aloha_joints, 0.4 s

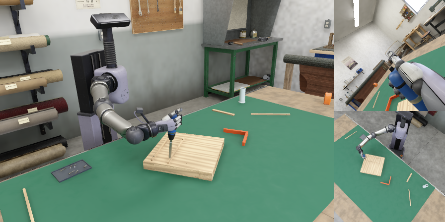R joints 78 59 100 33 6 -75 -1, 594 -382 244, 9 98 16, 100 -9 -2, 0, tips 57 80 66, 18 41 78, 4 34 74, -9 35 72. Torso joints 655. Base. Camera 945 -1329 654, -36 86 -37, 93 37 -4
[1.354, 1.032, 1.746, 0.568, 0.096, -1.313, -0.024, 0.00, 0.057, 0.080, 0.066, 0.018, 0.041, 0.078, 0.004, 0.034, 0.074, -0.009, 0.035, 0.072, 0.655, 0.000, 0.000, 0.000]

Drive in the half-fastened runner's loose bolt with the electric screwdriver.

[1.301, 1.093, 1.780, 0.658, 0.160, -1.304, -0.097, 0.00, 0.054, 0.080, 0.067, 0.018, 0.040, 0.073, 0.004, 0.034, 0.067, -0.009, 0.034, 0.068, 0.655, 0.000, 0.000, 0.000]
